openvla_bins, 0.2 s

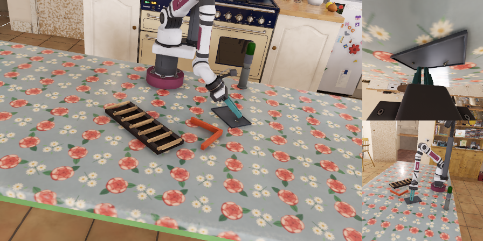R 224 -26 1301, 63 71 33, 10 -50 86, 6. Camera 644, 12 -85 -51

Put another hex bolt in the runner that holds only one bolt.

115 124 115 112 113 123 17
